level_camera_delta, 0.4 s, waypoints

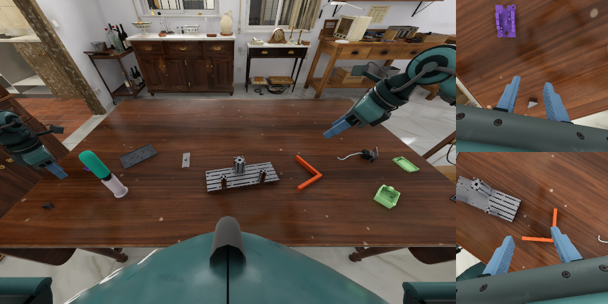R 315 273 369, -29 91 30, 71 -1 71, 60. L -609 440 337, 0 100 -1, 80 0 -59, 38. Base. Head 0 45. Camera 533, 0 71 71, 100 0 0

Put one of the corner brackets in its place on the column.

L474542423500500499500
